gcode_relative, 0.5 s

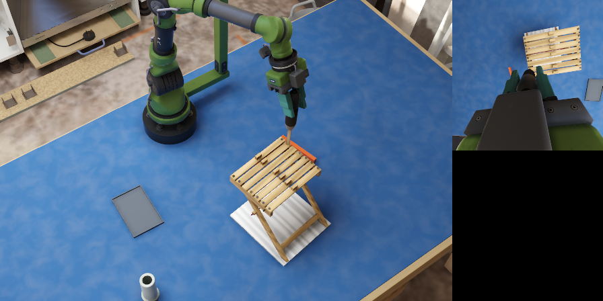R 393 152 368, 39 4 -92, 15 -99 2, 33. Camera 1139 -574 1605, -48 33 -81, 57 82 0

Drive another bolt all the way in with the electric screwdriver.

G91 G1 X0.2 Y0.1 Z4.2 A0.0 B0.0 C0.0 S0.5
